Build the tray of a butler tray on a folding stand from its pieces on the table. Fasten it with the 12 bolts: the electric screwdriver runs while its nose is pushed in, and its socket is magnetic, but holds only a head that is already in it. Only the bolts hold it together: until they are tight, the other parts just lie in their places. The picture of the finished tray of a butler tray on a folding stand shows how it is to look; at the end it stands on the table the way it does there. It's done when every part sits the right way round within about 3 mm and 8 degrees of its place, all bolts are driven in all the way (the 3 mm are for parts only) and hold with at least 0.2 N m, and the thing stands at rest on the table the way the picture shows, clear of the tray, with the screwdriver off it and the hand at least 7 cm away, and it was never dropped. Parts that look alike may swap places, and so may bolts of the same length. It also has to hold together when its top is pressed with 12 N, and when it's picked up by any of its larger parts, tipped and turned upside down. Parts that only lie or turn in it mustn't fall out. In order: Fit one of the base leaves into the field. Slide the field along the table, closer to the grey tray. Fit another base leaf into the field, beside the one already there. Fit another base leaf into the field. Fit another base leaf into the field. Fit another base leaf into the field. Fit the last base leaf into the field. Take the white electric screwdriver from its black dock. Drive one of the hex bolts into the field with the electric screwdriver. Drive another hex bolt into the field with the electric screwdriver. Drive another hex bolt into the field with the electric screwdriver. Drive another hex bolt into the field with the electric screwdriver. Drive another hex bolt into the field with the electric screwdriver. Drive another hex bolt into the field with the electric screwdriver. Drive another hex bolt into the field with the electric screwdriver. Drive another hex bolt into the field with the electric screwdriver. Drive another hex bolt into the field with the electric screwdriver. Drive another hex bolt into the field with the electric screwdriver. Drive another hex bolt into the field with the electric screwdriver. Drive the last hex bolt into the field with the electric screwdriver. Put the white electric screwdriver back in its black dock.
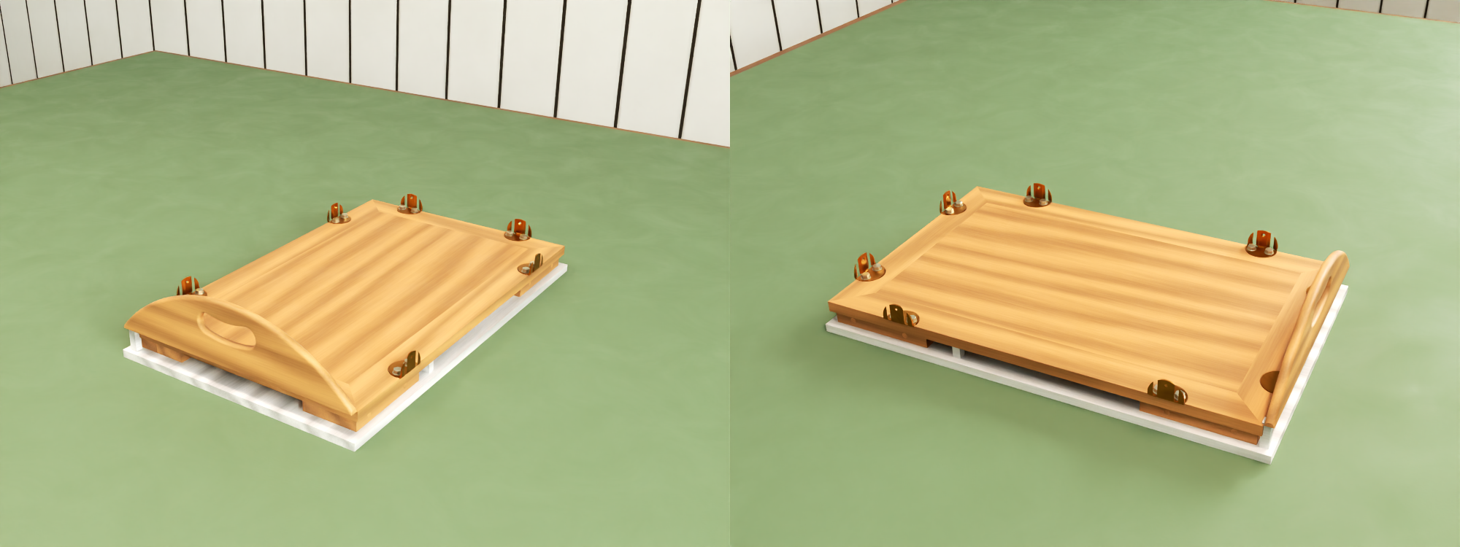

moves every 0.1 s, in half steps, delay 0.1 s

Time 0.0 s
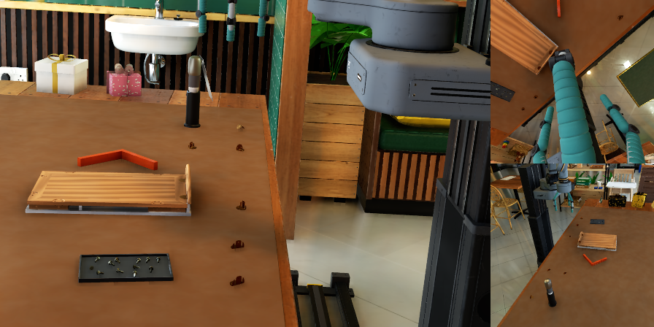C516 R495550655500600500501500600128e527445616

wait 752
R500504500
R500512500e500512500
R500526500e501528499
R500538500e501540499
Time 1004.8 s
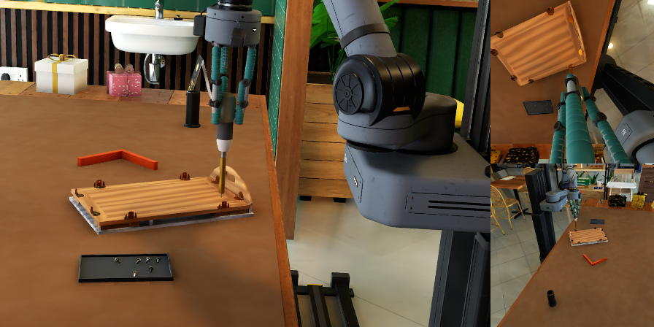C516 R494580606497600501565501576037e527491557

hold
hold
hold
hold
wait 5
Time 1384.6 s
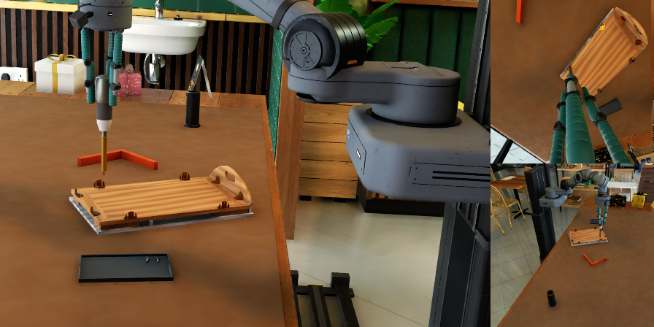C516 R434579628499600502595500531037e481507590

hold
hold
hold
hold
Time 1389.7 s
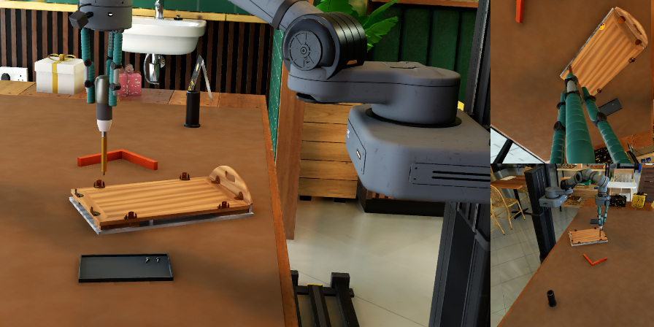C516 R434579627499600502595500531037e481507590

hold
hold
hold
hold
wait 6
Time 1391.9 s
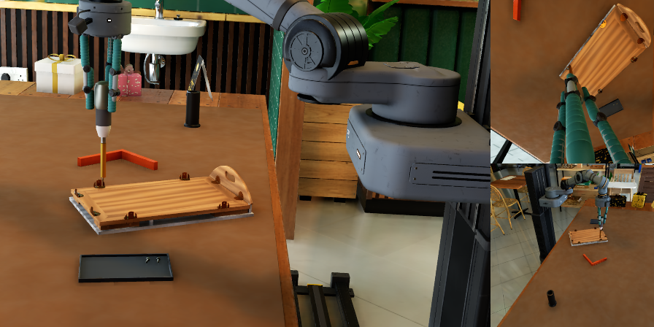C516 R433582626499600502595500531037e481508588

R500508503
R500506503
R500504500
R500504500
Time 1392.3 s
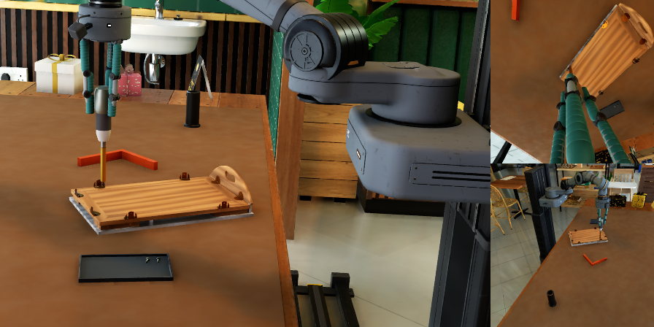C516 R433585627499600502595500531037e481510589

R501504499
R500504503
R497502506496500498500
R497502508493500498500
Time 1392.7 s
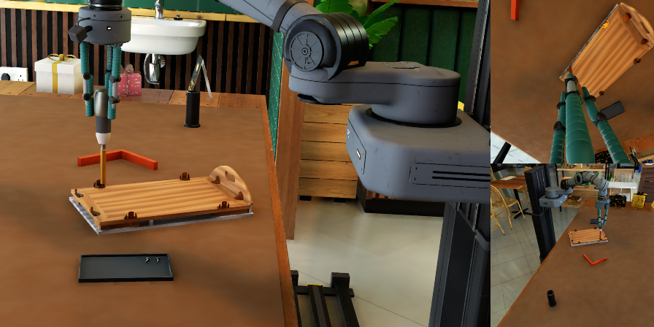C516 R433586627499600502595500531037e480510589

R497504508493500498500
R497504506493500498500
R497504503
R500506500
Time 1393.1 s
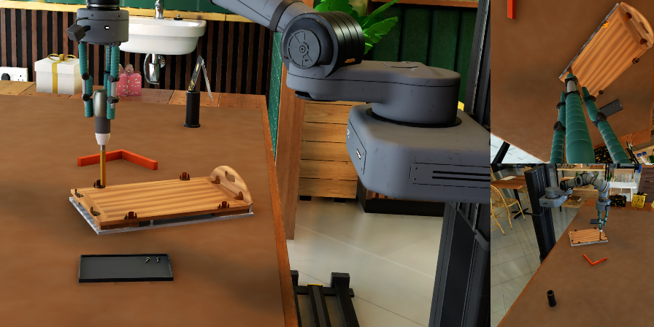C516 R432587629501600497595500531037e479513595

R500508500
R500508500
R500510500
R500510500500500500500
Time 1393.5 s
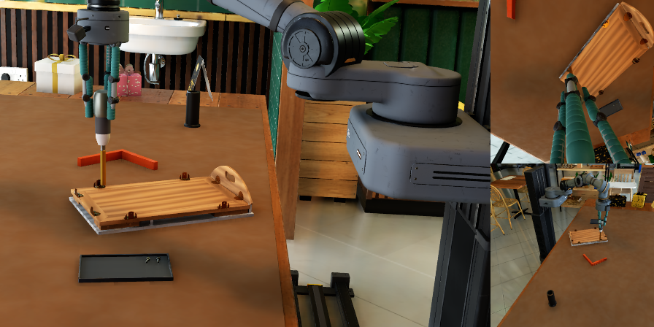C516 R433587629501600497595500531037e478513595

R499510499
R499510499
R499512499
R497514500
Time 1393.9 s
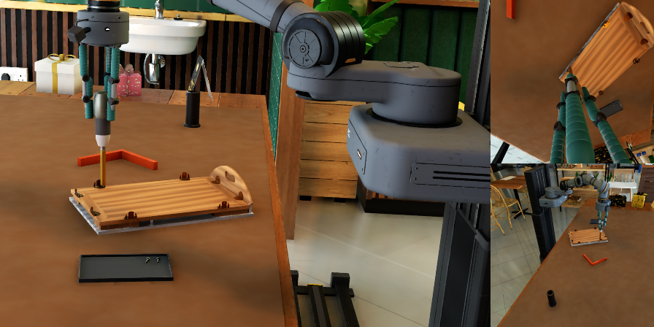C516 R433587629501600497595500531037e478513595

hold
hold
hold
hold
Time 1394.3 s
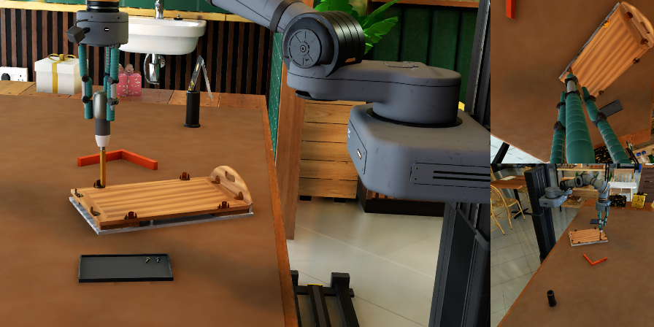C516 R432588629501600497595500531037e478514596

hold
R499512499
R502512493504500502500
R502512490506500503500
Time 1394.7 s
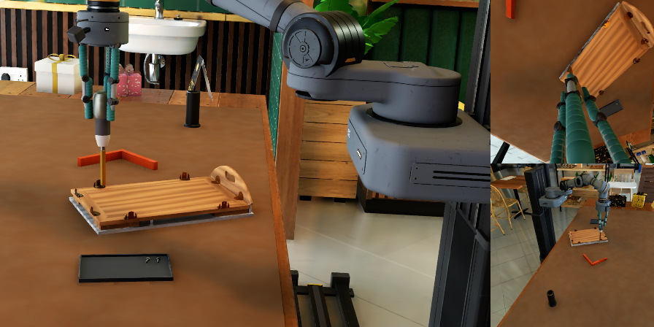C516 R432588629501600497595500531037e478513596

R502512490504500502500
R500514492504500502500
R503514492504500502500
R504514493
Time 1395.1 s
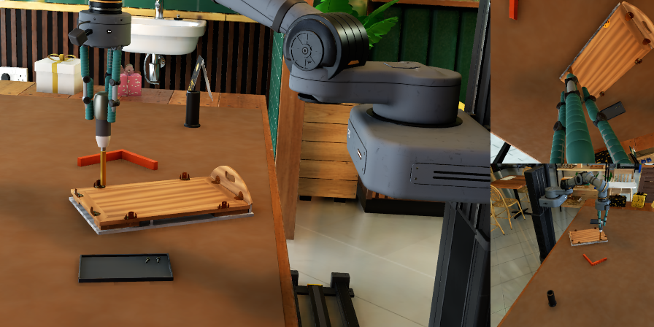C516 R433587627499600501595501531037e480512590

hold
hold
hold
hold
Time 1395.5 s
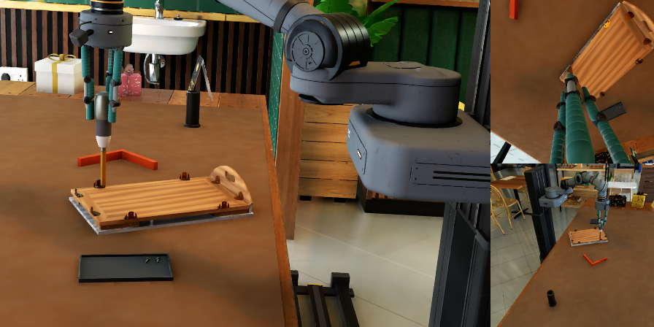C516 R434587627498600501595502531037e481511589

hold
R497500500500500500500
hold
hold
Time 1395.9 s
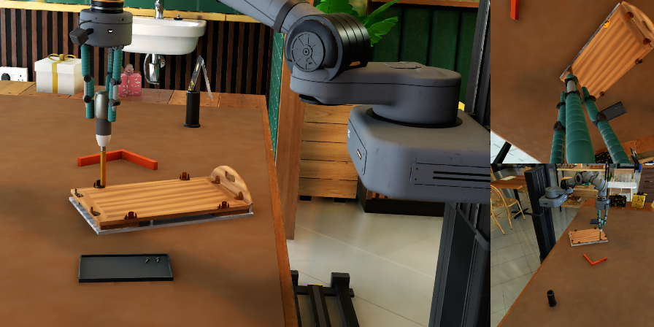C516 R433587627498600502595501531037e481510588

hold
hold
hold
hold
hold
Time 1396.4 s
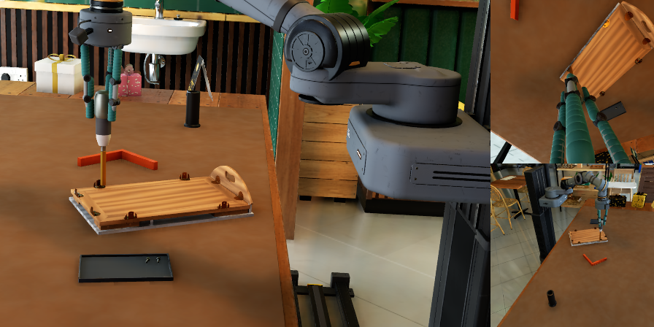C516 R433587627498600502595501531037e481510588

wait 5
R499504501
R499502501
R499496501
R500488500
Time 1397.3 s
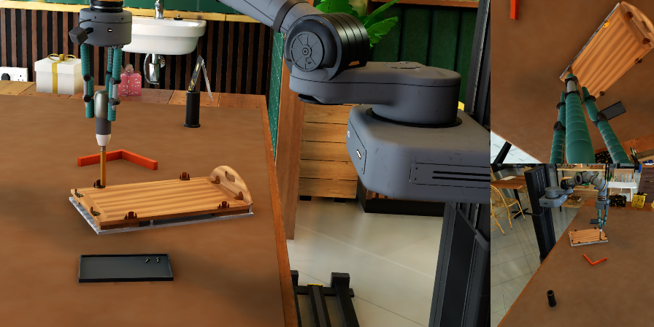C516 R433586627498600502595501531037e481510589

R501478501
R504472502
R504476504
R503482503
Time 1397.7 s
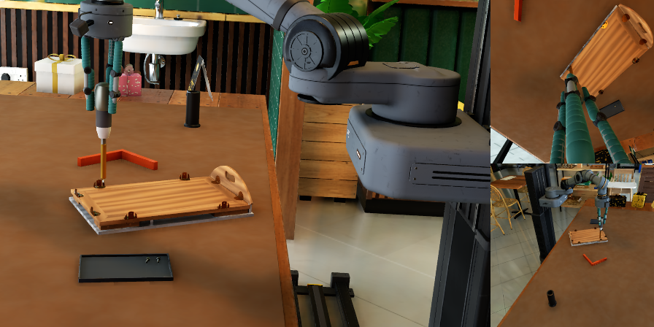C516 R434582627498600502595502531037e481508589

R500488503
hold
hold
hold
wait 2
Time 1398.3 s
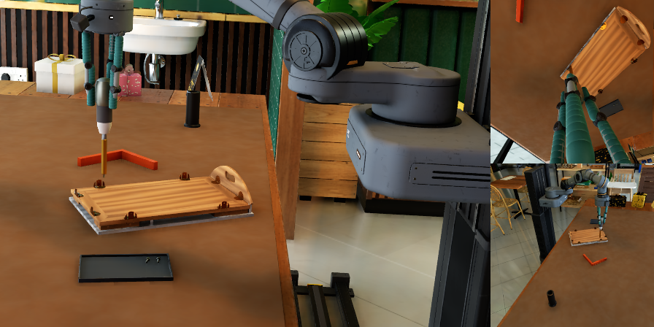C516 R434581628498600502595501531037e482507589

hold
hold
hold
hold
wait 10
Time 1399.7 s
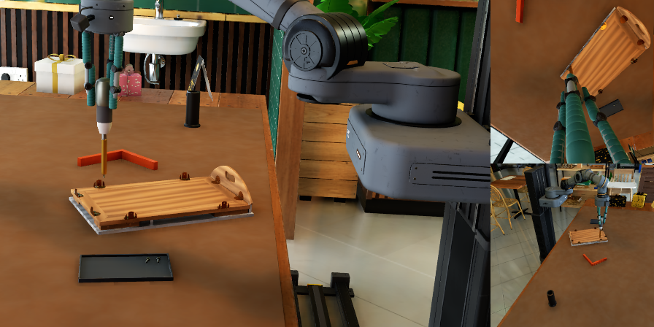C516 R434581628498600502595501531037e482507589

hold
hold
hold
hold
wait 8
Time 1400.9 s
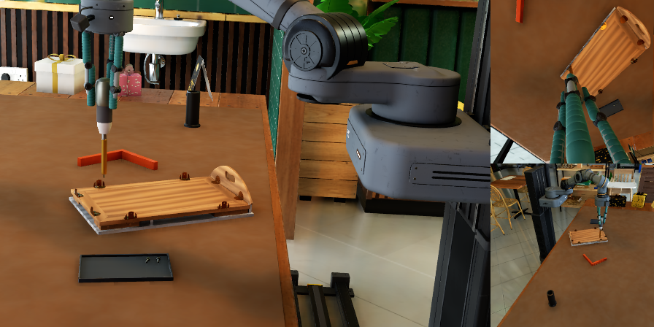C516 R434581628498600502595501531037e482507589

hold
hold
hold
hold
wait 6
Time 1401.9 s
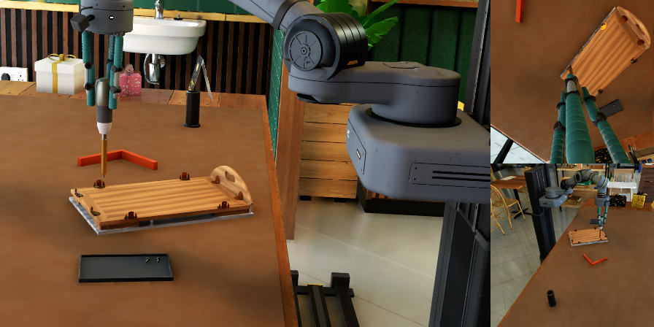C516 R434581628498600502595501531037e482507589

hold
hold
hold
hold
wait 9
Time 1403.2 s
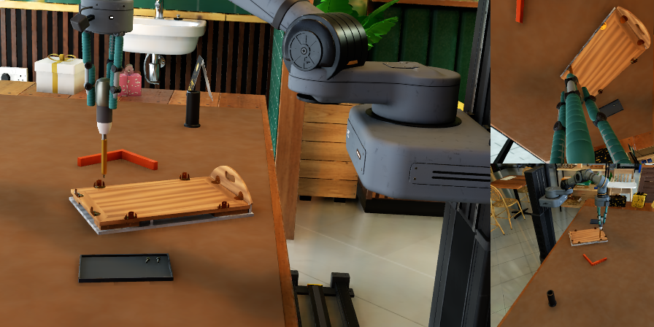C516 R434581628498600502595501531037e482507589

hold
hold
hold
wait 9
R500500497
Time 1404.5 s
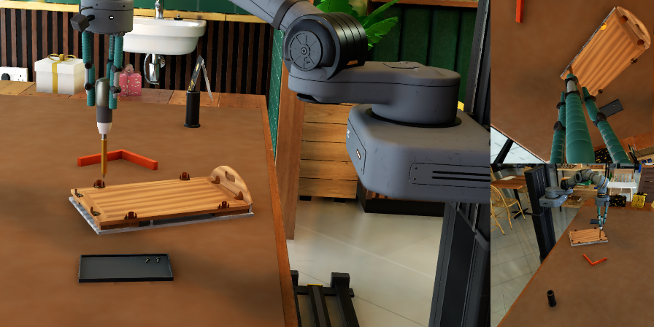C516 R434581628498600502595501531037e482507589

R500504492
R499506490
R499506493
R501506499
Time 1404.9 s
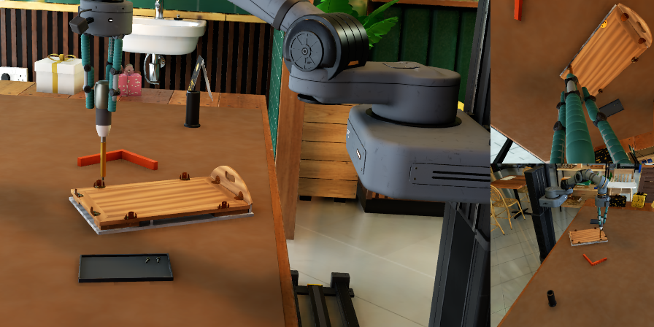C516 R433582626498600502595502531037e482507588

R501504501499500499500
hold
R500500500
hold
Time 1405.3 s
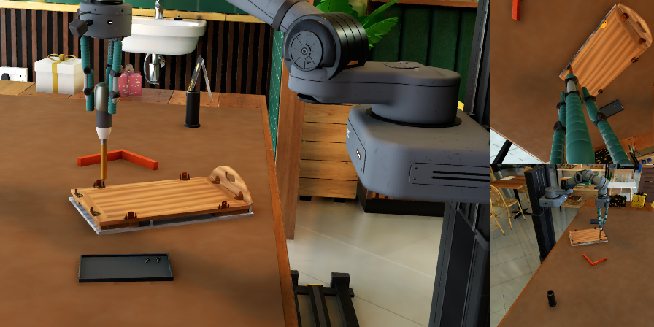C516 R434583626498600502595501531037e481508589

hold
hold
hold
hold
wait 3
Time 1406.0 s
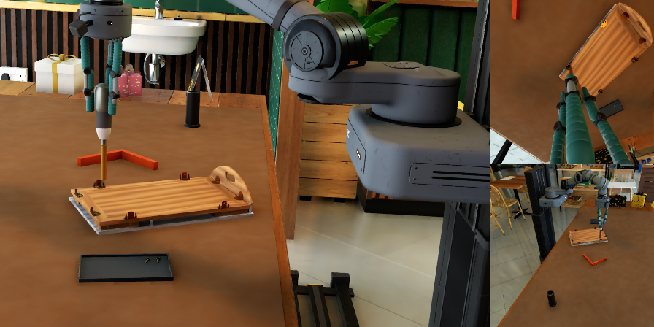C516 R434583626498600502595501531037e481508588

hold
R501498501
R503500503
R501504501
R499506501
